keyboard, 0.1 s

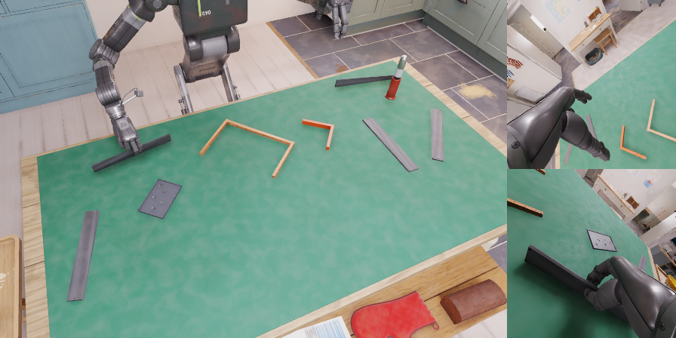R -441 1031 973, 2 100 -3, 53 -4 -85, 1, tips 16 40 122, 23 56 124, 6 56 124, -10 40 60, -21 39 54. L 232 576 1062, 0 100 0, -40 0 92, 96, tips 15 12 123, 23 -106 124, 6 -106 125, -10 -40 66, -21 -39 60. Base. Camera 1826, 0 76 65, 100 -1 0

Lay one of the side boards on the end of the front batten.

R> r1 x1 little 0 1 -1
